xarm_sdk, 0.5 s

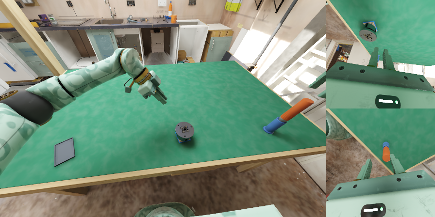R 426 -588 282, -2 8 -100, 87 -48 -6, 52. L 535 -51 187, -16 -59 -79, 97 -26 0, 15. Base. Camera 184 -9 520, 67 -7 -74, -11 -99 0
right.set_servo_cartesian([425.8, -587.8, 282.2, -176.7, -3.7, 61.0])
right.set_gripper_position(399)
left.set_servo_cartesian([534.7, -50.8, 186.8, -179.9, 37.8, 75.0])
left.set_gripper_position(113)
base.move(0.0, 0.0, 0.0)

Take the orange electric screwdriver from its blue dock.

right.set_servo_cartesian([427.2, -608.7, 258.2, -180.0, -0.3, 60.5])
left.set_servo_cartesian([534.2, -51.1, 187.2, -180.0, 37.8, 75.0])
base.move(0.2, 0.2, 0.0)
